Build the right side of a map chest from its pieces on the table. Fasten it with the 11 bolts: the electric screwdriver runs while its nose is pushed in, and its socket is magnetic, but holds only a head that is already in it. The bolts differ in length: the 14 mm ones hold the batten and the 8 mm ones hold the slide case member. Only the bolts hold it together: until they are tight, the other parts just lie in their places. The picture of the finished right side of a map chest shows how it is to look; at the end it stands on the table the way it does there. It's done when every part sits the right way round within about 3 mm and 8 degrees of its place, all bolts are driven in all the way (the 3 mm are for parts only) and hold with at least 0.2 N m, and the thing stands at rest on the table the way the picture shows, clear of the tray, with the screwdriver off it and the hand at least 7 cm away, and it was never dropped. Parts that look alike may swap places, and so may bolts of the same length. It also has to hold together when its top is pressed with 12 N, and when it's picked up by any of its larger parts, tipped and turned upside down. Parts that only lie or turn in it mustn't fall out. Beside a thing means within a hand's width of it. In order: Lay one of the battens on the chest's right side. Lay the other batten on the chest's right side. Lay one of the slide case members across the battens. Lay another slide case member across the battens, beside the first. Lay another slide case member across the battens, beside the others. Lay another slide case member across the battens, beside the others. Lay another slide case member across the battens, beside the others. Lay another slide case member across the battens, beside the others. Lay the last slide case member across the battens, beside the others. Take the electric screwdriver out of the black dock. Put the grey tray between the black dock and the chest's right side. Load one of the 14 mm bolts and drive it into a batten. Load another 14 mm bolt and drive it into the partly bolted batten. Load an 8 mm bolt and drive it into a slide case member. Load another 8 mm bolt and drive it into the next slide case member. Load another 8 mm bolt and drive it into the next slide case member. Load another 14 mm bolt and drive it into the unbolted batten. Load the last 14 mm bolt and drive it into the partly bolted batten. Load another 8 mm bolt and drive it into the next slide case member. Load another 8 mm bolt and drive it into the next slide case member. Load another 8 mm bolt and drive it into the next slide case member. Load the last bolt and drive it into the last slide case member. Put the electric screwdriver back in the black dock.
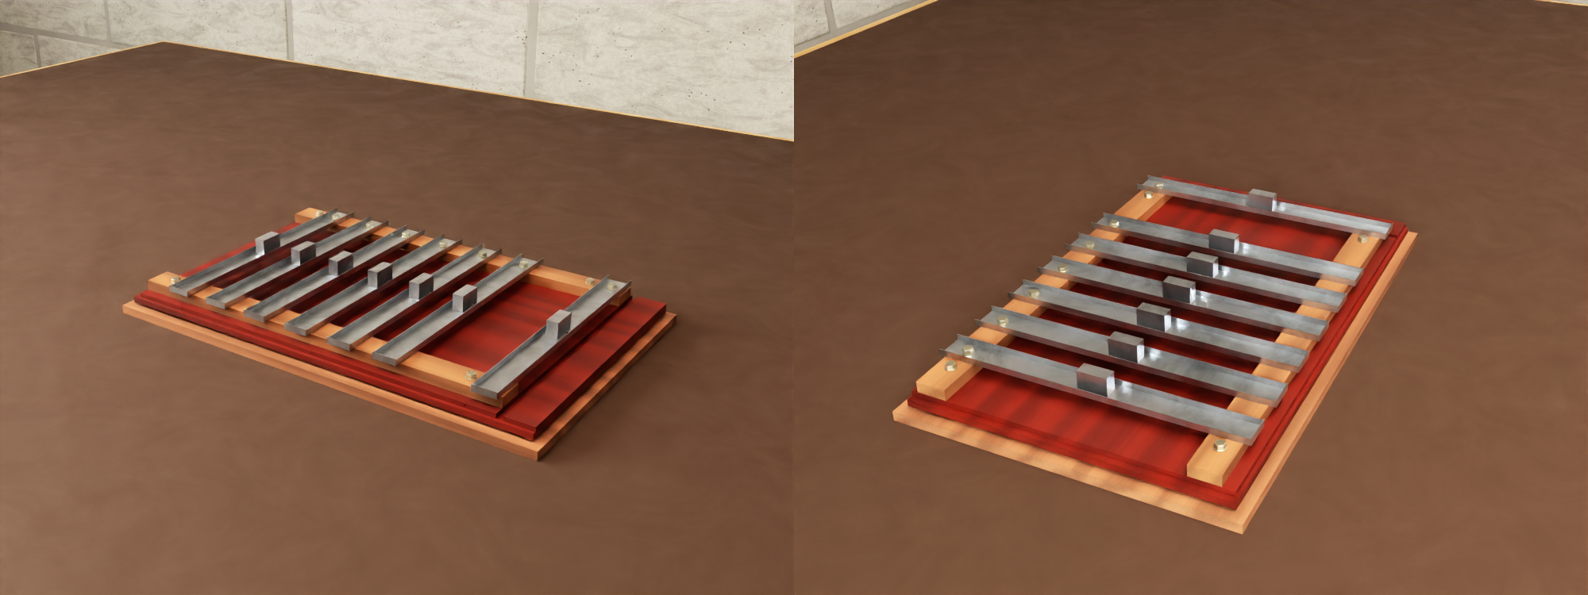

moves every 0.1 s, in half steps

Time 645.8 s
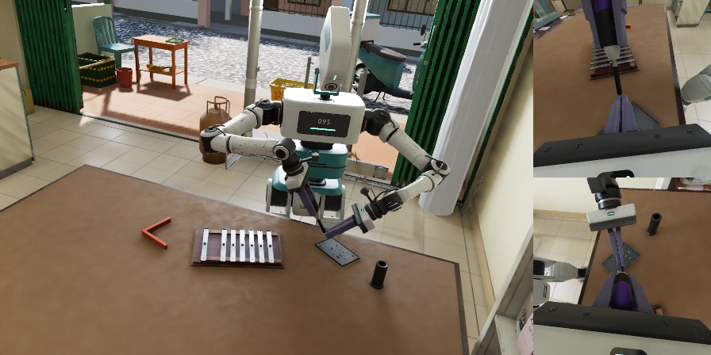C528 R564691562550587499471515405031e468647601 L578716562422563501502500600002e686666611

R503500503524542500500
R501500502537564500500
R503500500541570499500
R502500499541572499500
R500498500541572499500
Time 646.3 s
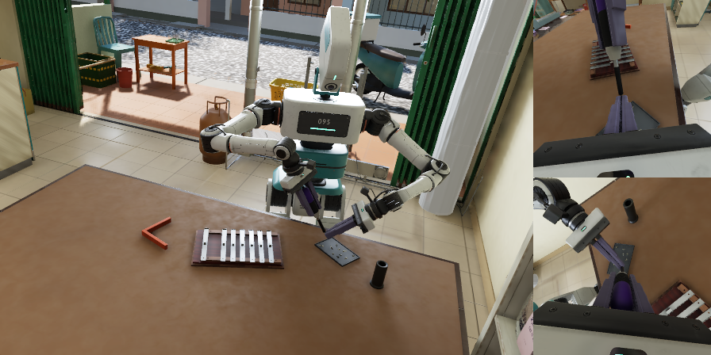C528 R564691562550587499428540443031e468646601 L578716562422563501502500600002e686666611

R500498500541572499500e497488500
R500498500541570499500
R500498500531552499500 L500500500
R501498502508514501500
R498498501494490500500
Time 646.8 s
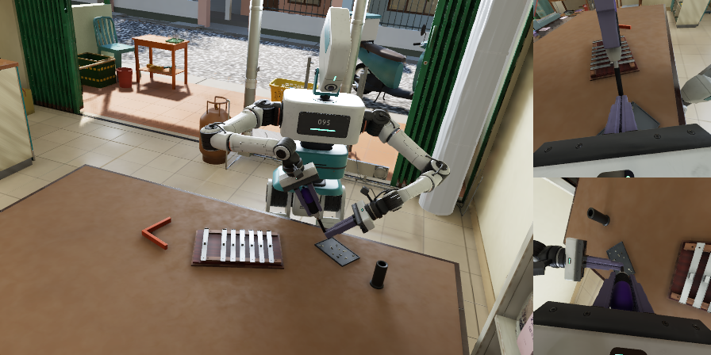C528 R565691562549587499413549495031e467644601 L578716562422562501502500600001e686667611

R497496500
R497494500 L500500500
hold
R498496501
hold
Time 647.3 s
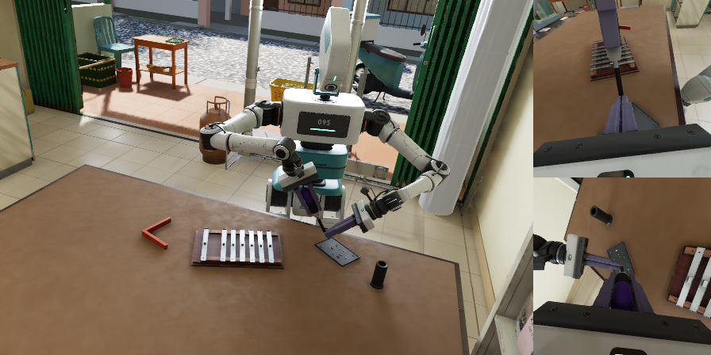C528 R564691562550587499414549491031e467645601 L577716562421562501502500600002e686667611

hold
hold
R500498500
R502502499
R503504500
hold
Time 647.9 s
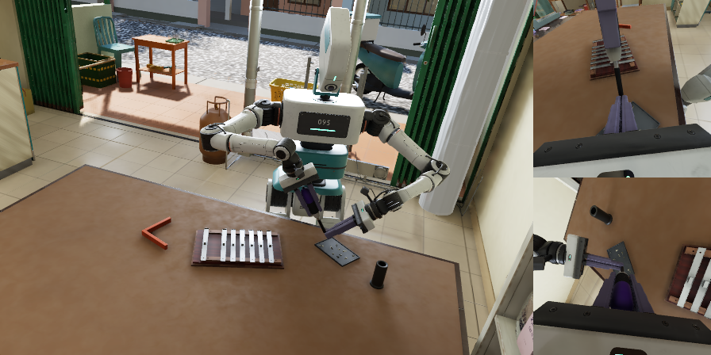C528 R565692562550587499414550491031e467645601 L578716562422562501502500600002e686667611

hold
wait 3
L497498500500500500515
L497500500500500500510
hold
L501500502
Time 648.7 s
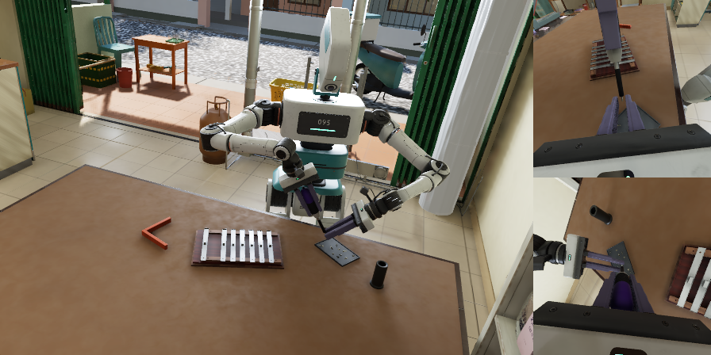C528 R565692562550587499414550491031e467645601 L577716562422563501502500600017e686667611

hold
hold
hold
hold
hold
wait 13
